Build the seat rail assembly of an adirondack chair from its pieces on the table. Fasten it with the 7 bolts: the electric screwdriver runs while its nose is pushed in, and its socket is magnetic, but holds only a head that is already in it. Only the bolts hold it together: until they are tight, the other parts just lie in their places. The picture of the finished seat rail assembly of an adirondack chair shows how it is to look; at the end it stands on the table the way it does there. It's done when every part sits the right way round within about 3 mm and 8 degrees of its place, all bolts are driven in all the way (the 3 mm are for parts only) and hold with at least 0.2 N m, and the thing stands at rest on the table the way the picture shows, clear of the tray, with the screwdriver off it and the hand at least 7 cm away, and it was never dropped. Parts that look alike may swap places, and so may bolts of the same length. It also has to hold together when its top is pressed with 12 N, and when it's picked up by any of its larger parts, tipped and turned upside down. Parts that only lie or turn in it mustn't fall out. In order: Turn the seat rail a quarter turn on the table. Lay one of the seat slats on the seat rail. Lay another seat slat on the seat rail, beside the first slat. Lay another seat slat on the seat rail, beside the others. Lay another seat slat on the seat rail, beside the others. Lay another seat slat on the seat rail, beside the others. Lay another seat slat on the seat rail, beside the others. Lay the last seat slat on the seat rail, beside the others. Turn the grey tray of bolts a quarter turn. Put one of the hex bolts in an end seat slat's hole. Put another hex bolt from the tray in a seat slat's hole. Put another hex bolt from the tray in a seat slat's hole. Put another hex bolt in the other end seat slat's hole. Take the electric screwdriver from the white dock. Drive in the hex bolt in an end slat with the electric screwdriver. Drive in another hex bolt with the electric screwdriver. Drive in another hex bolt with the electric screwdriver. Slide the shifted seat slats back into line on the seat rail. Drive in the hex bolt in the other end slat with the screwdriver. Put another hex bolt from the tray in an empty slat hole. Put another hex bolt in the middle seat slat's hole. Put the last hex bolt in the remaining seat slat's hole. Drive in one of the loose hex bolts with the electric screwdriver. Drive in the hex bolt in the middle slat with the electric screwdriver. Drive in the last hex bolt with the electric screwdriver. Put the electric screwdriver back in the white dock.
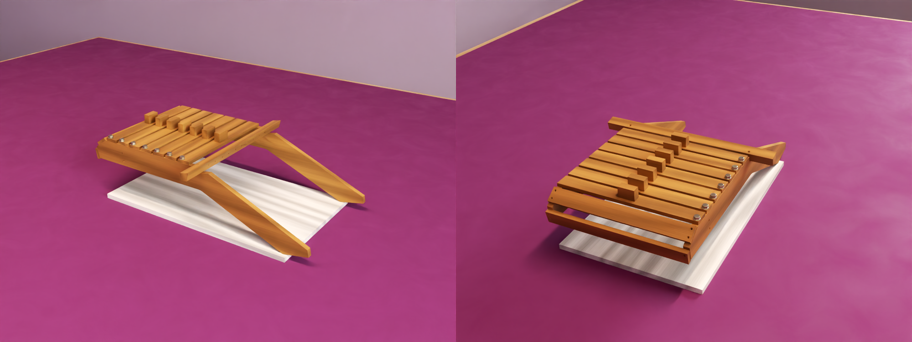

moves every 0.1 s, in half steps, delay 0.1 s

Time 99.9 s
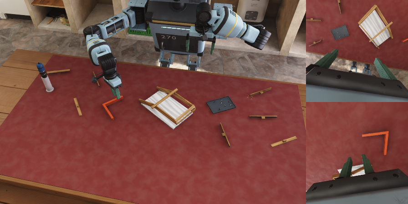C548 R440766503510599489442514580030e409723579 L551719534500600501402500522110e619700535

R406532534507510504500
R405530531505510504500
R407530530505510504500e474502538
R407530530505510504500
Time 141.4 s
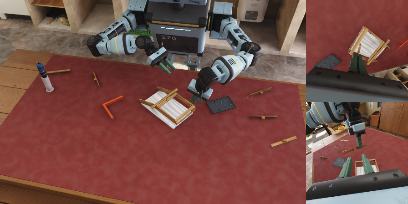C548 R517740519567543439433500426030e411739578 L540763492478595523415470544002e612720529

R500494500498500499500 L429444545501524517500
L431460548502522513500
L436454539503516511500
L446458532501512509500
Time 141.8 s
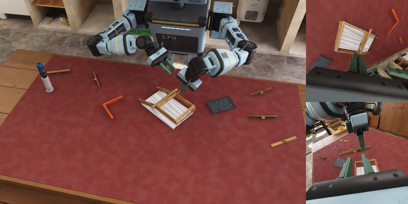C548 R517739519567543439433500426030e411738578 L526752502472592528428460557002e606717528

L461466526500508506500
L473476519501506504500
L484486510
hold
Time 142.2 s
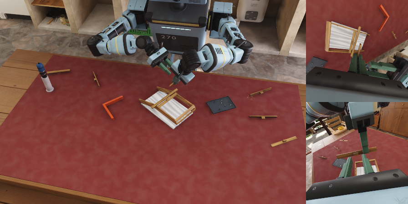C548 R517739519567543439433500426030e411738578 L518745507469590530434457561002e600715528

hold
hold
hold
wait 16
R510506495
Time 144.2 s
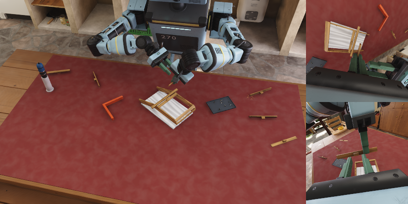C548 R517739519567543439433500426030e411738578 L518745507469590531434457561002e600714528

R523512486501502503500
R529516482
R524516482502502501500
R515514486
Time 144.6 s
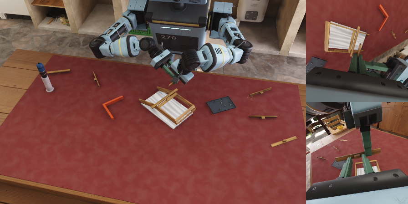C548 R522742516566544439432500427030e415739575 L518745507469590531434457561002e600714528

R510510488
R505506491
hold
hold
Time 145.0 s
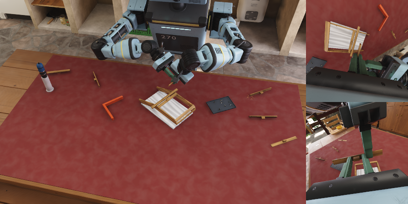C548 R524744514566544439432500427030e418741573 L518745507469590531434457561002e600714528

R499500502500500500480
hold
R500500500
hold
hold
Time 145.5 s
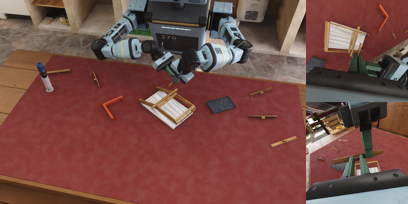C548 R524744514566544439432500427017e418741573 L518745507469590530434457561002e600714528

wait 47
L502500501500500500527
hold
L500500500
hold
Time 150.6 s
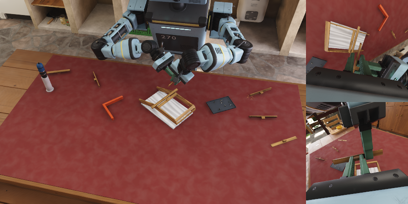C548 R523744514566544439432500427017e418741573 L518745507469590530434457561024e600714528

L500498500
L504486495
L512474489
L534468485501494498500
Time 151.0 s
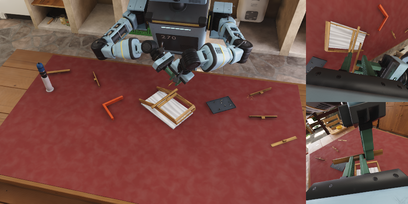C548 R523744514566544439432500427017e418741573 L518744506469590531434457561029e600714528

L558470480504486495500
L576490484507480490500
R500500500 L586512487510474486486
R491496508 L587528489511470485500
